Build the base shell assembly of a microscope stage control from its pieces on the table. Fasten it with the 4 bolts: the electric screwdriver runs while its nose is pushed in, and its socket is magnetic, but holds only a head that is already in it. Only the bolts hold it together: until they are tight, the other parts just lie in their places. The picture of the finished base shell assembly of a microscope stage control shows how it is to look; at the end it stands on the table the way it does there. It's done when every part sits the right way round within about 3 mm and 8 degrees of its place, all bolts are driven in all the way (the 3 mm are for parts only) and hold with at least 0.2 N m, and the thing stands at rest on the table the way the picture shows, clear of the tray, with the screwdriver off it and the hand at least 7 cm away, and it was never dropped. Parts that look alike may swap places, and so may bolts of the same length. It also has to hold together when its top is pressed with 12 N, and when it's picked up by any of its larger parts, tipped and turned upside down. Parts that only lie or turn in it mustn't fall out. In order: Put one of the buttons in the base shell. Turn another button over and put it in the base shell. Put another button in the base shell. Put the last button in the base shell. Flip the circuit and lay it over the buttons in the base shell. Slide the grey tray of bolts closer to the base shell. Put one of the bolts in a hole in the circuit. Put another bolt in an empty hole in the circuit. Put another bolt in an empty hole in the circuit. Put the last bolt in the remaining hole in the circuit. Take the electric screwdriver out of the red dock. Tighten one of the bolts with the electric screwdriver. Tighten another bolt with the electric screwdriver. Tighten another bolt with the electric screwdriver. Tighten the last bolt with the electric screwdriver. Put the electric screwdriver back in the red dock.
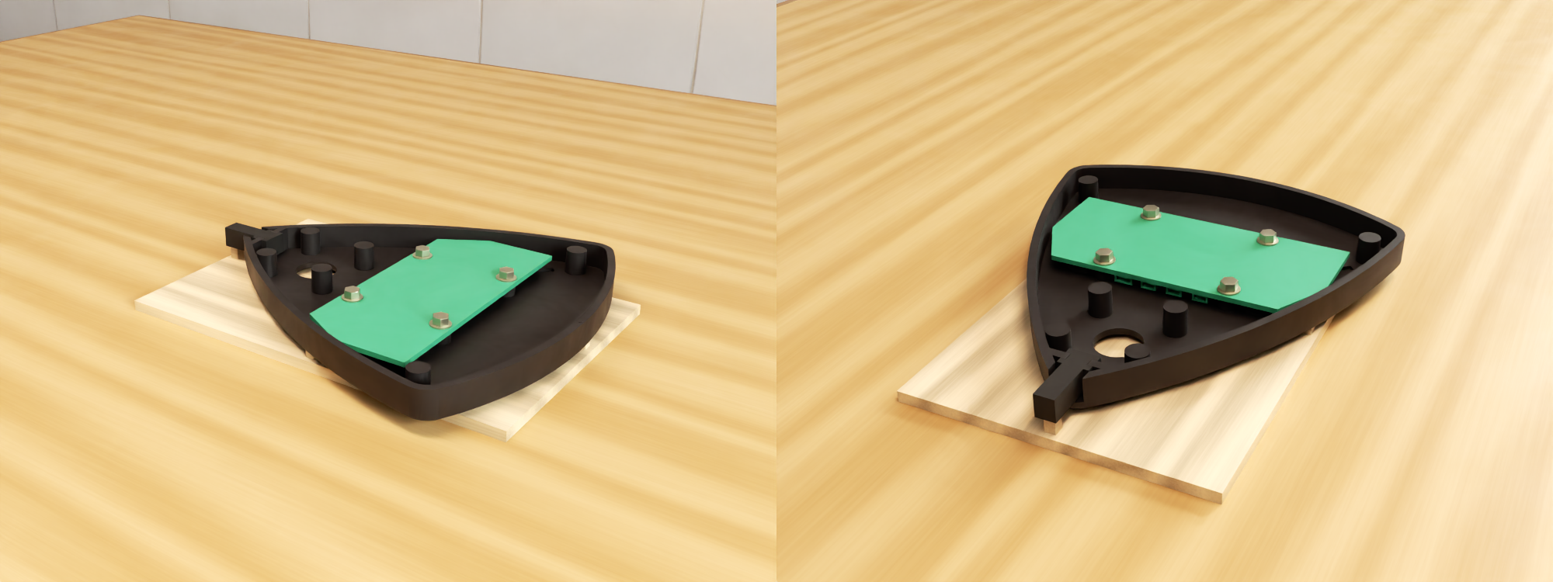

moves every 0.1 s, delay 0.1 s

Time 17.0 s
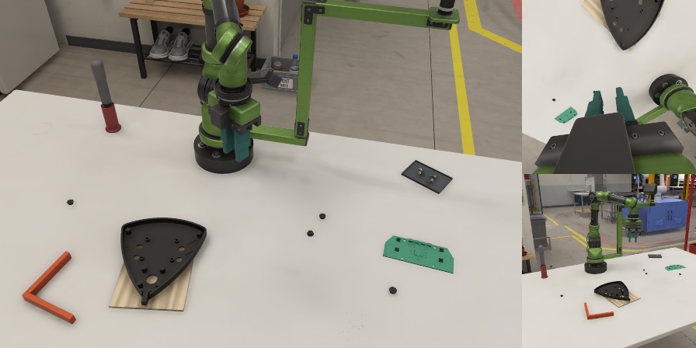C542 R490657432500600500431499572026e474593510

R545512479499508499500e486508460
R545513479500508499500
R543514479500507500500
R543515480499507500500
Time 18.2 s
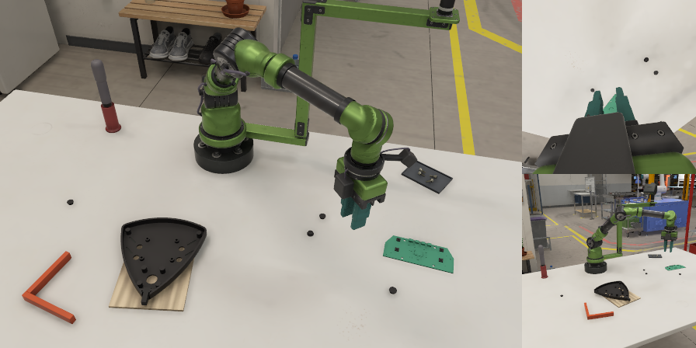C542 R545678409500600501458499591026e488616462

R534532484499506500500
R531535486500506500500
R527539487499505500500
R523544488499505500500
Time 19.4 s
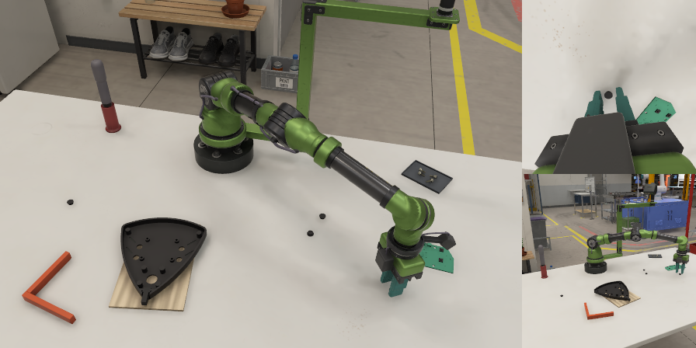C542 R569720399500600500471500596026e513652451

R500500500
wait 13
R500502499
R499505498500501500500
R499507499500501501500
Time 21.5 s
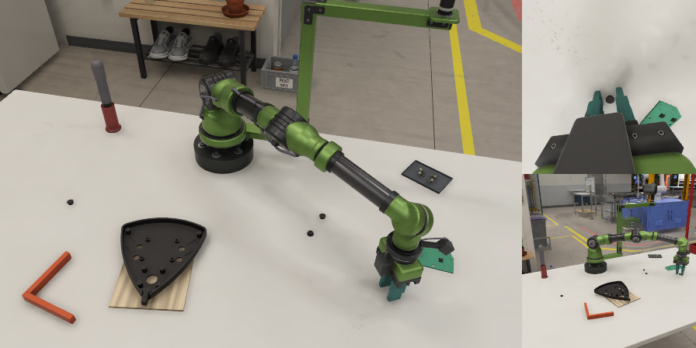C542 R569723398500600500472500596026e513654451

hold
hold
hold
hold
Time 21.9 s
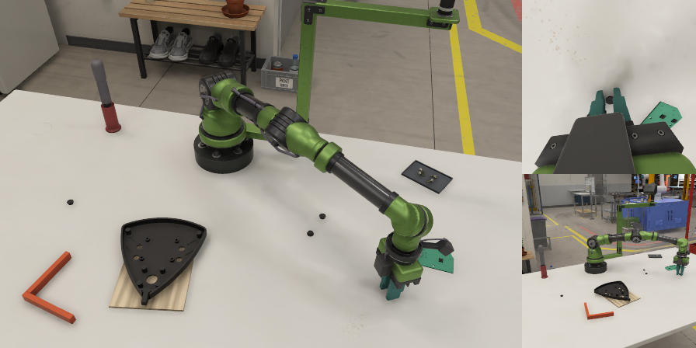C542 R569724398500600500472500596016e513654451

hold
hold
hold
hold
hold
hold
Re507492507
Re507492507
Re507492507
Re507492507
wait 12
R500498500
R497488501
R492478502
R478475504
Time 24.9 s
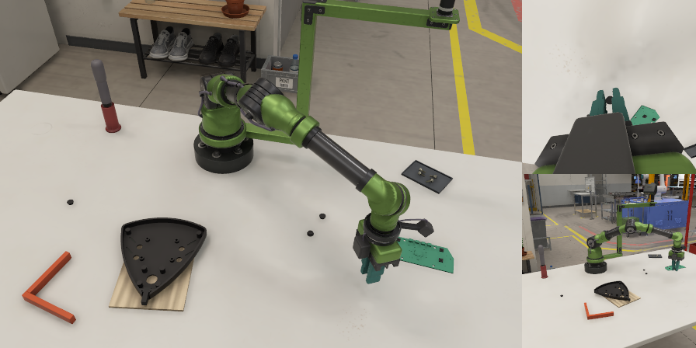C542 R554712401500600499473501596015e498634451

R452494507501501500500
R452496507
R451496508
R451497508500501501500
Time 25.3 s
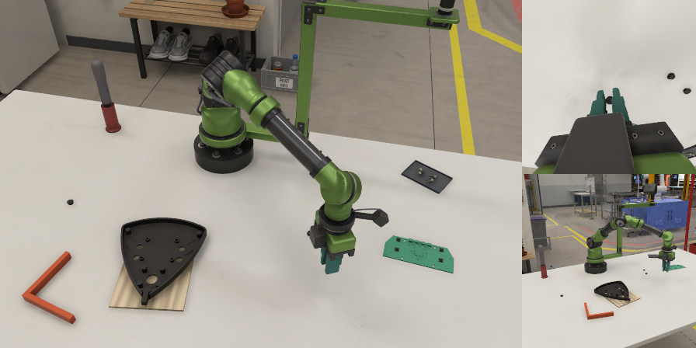C542 R533709404501600499474501596015e481622455

R452498508e470484514
R452498508
R451498508
R450499508500501500500
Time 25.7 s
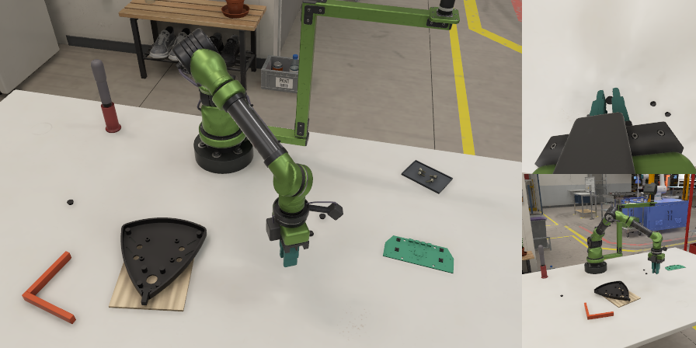C542 R511708408500600499474501597015e467614461

R450500508
R450501509e476492517
R450502509
R449503509501501500500
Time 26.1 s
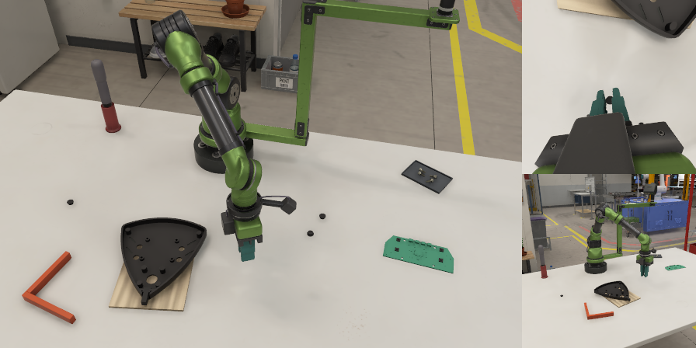C542 R489708411500600499475501597015e456609470

R449504509
R450507509500501501500
R453509508e481501510
R459513507
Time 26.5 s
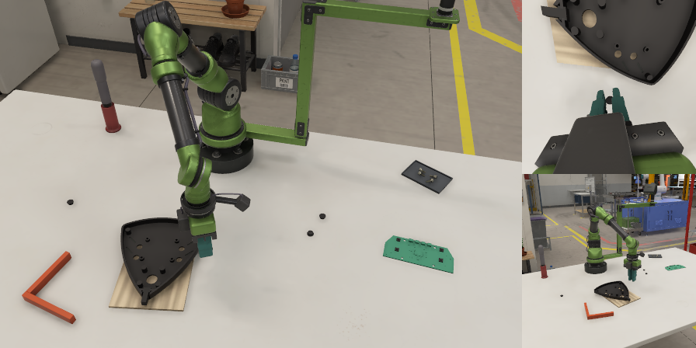C542 R466710415500600499477501597015e448607477

R466517505
R478518503
R489517501
R496511500
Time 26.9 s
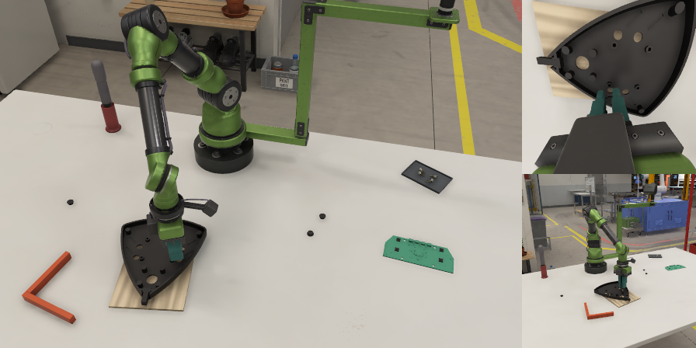C542 R452716417500600499477501597015e441610478

hold
R501500500
hold
hold
hold
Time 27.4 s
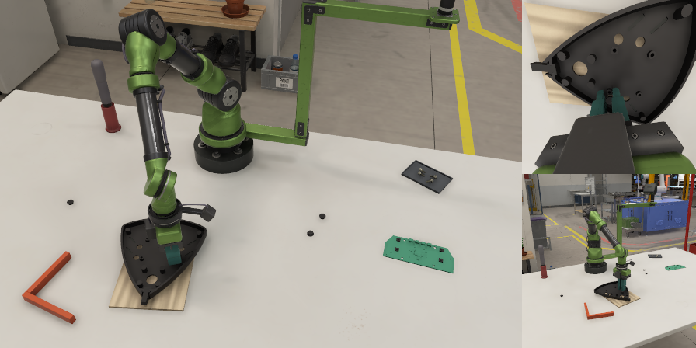C542 R451719417500600499477501597015e440611476

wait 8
R500503501
R501505501
R501505501
R500503500
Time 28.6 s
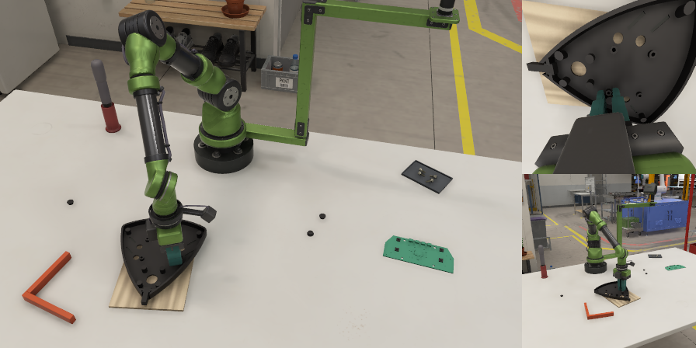C542 R451720417500600499477501597015e440612476

hold
hold
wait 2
Re508497498
hold
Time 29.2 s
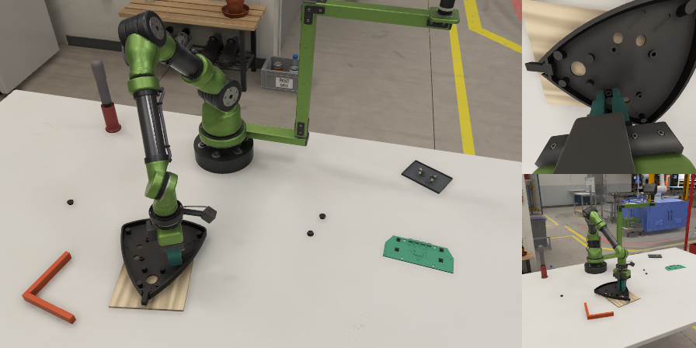C542 R451721417500600499477501597015e440612476

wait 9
R499502500
hold
hold
hold
hold
Re505499498
hold
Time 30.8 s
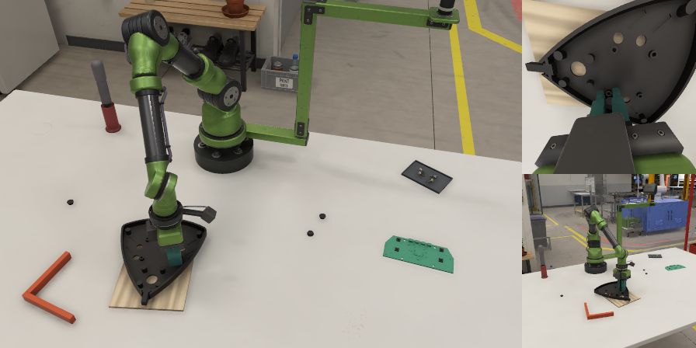C542 R451721417500600499477501597015e442611475

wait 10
R499502501
hold
hold
hold
hold
Re504499498
hold
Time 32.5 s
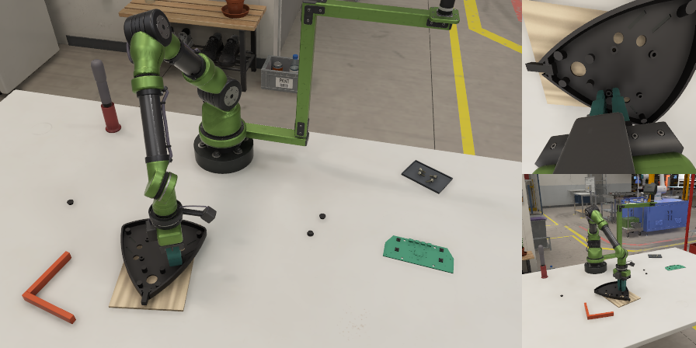C542 R451721417500600499477501597015e443611475

hold
hold
hold
hold
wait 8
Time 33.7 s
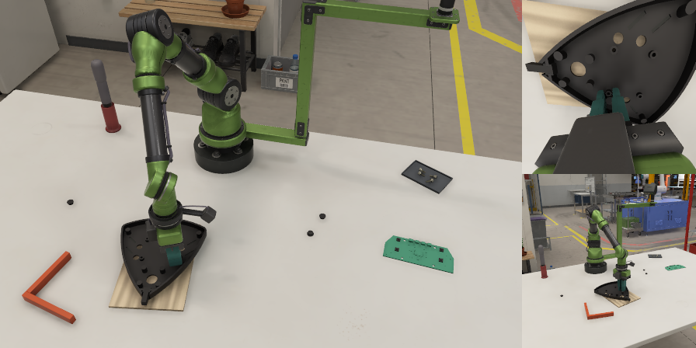C542 R451721417500600499477501597015e444610475

hold
hold
Re505499498
hold
hold
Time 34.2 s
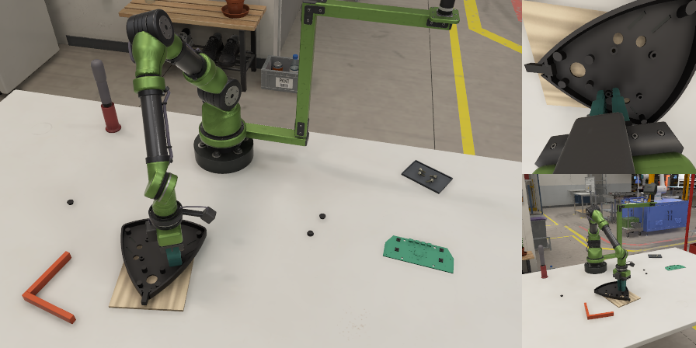C542 R451721417500600499477501597015e445610474

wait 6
R501500500500500500515
R501500500500500500505
hold
hold
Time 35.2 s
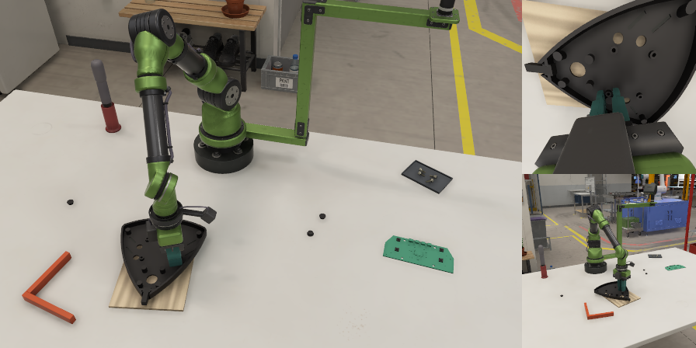C542 R451721418500600499477501597022e446610474

hold
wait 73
R500496500
R501484501
R508474502501500497500
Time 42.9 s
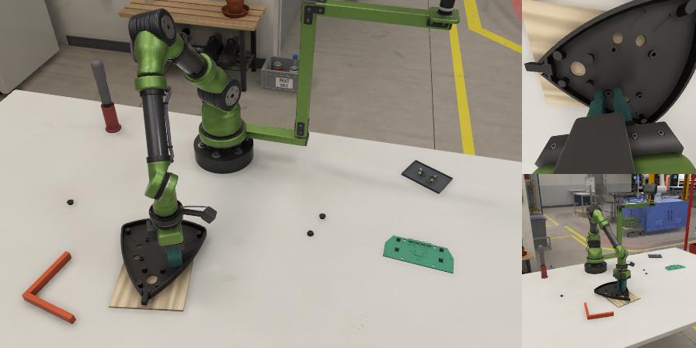C542 R451721418500600499477501597020e446610475

R522471506503500491500
R534474510504500486505
R542483512505499484500
R545491513505499483504
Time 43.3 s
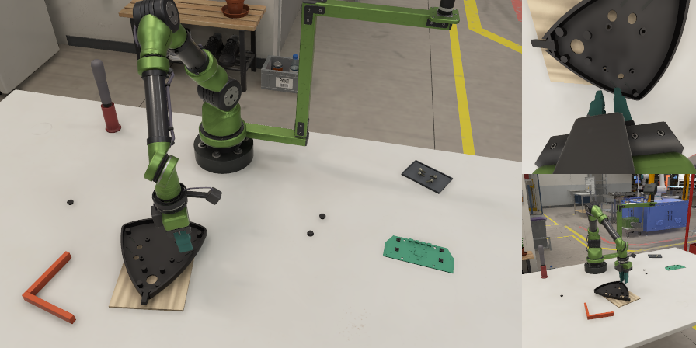C542 R460709420512599502477500597020e447605481

R546495513505499482500e489505499
R546497512505499481500
R547498512505499481500
R547499513505499482500
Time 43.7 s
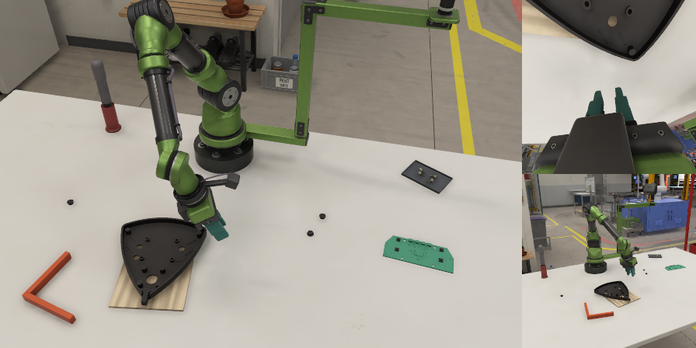C542 R480706426538592510475499597024e444607481

R546501513505499482500
R546503513505499481505e481521485
R546504513505500482500
R546505513504500482500
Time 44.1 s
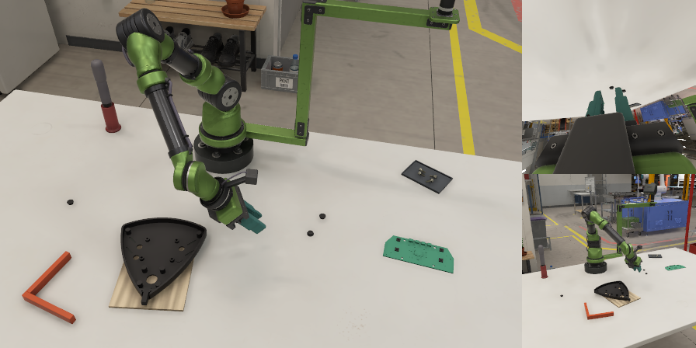C542 R501706432561577518473499596024e437613476

R546506513504499483500
R544509513504499484500e486538475
R541514511503500486497
R533517509502500489500
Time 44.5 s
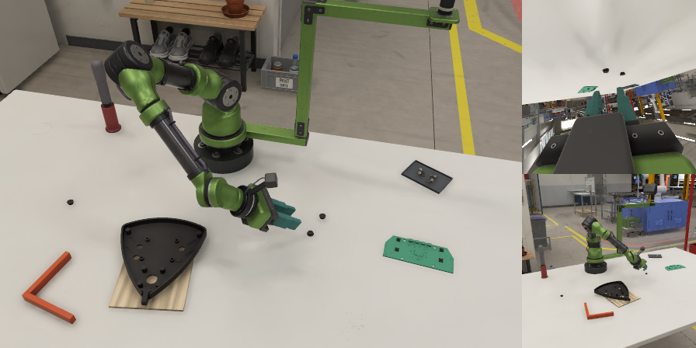C542 R521709438579557524472499596029e431627465

R519520506501500494500
R508518502
R502510501
hold
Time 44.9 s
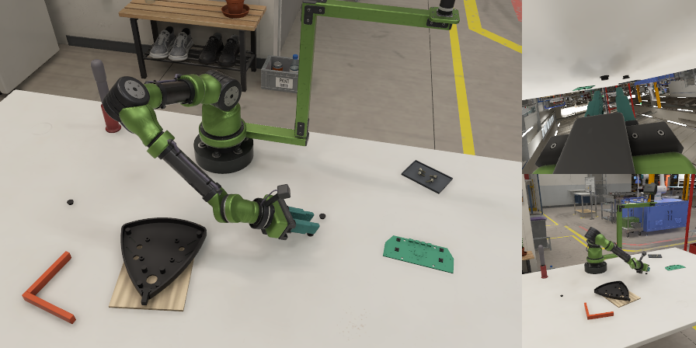C542 R531716441584548525472500596026e430641457

R500500500
hold
hold
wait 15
R500503499
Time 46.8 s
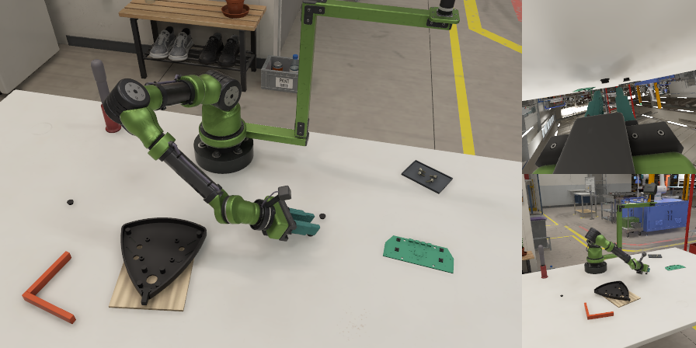C542 R531717441584548525472500596026e430641457

R500507498
R500508498
R500506499
R500504500
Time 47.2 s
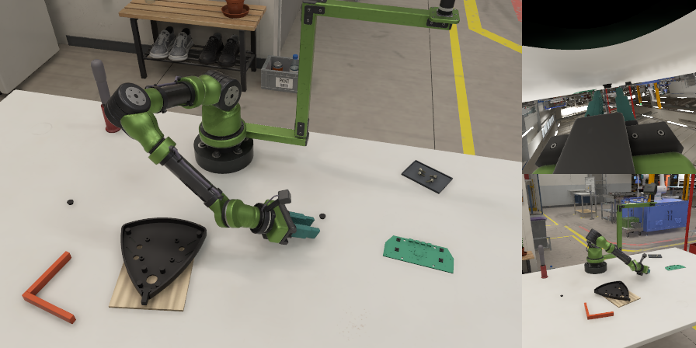C542 R531720440584548525472500596026e431643456

R500503500500500500474
hold
hold
hold
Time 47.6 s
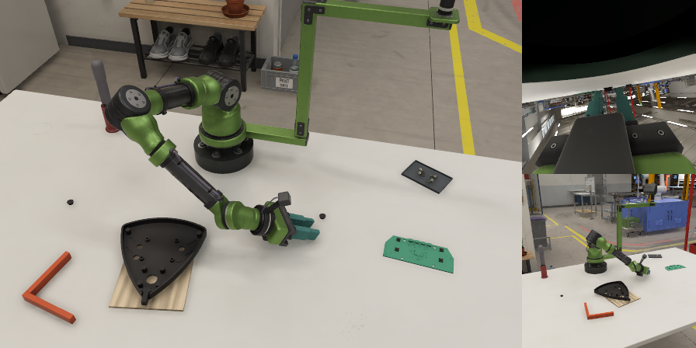C542 R531721440584548525472500596026e431644455

hold
hold
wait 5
Re514484498
hold
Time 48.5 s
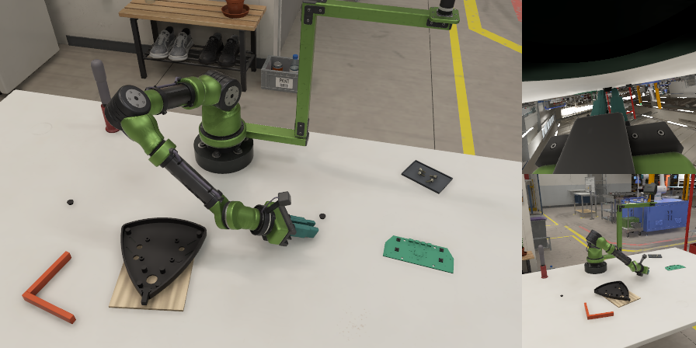C542 R531721440584548525472500596012e431644455

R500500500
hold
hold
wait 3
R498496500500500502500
